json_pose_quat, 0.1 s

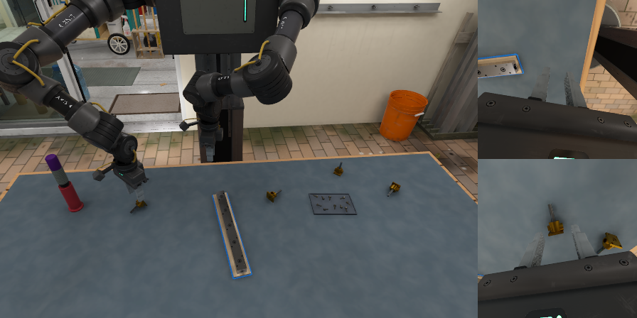R 352 -303 62, -1 0 -100, -70 -72 1, 46. L 222 -47 107, 0 0 -100, -98 19 0, 26. Camera 1056 -33 777, -77 8 -64, 10 100 1
{"right": {"position": [0.352, -0.303, 0.062], "rotation": [0.002, 0.927, -0.376, -0.003], "gripper": 0.046}, "left": {"position": [0.222, -0.047, 0.107], "rotation": [0.000, -0.636, 0.772, -0.001], "gripper": 0.026}}

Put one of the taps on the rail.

{"right": {"position": [0.351, -0.298, 0.042], "rotation": [0.002, 0.931, -0.365, -0.003]}}
